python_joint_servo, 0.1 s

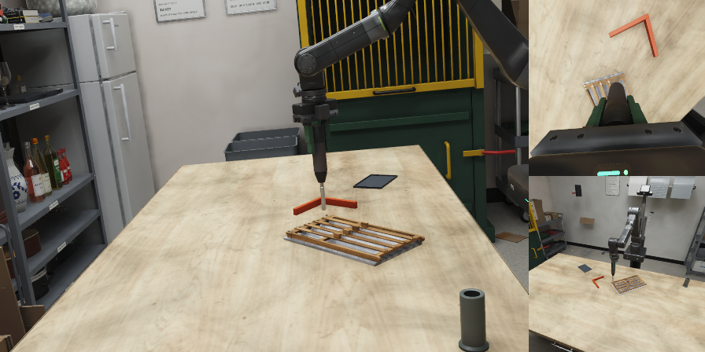R joints 3 48 65 1 68 53, 655 -92 976, -1 2 -100, -83 -55 0, 36. Torso joints 479. Base. Camera 612 1558 1312, 11 -97 -24, -99 -9 -11
arm.servo_j([0.052, 0.835, 1.126, 0.017, 1.188, 0.925])
arm.gripper.move(0.036)
torso.move(0.479)
base.move(0.000, 0.000, 0.000)

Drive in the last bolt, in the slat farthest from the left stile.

arm.servo_j([0.049, 0.832, 1.131, 0.017, 1.186, 0.928])
arm.gripper.move(0.026)
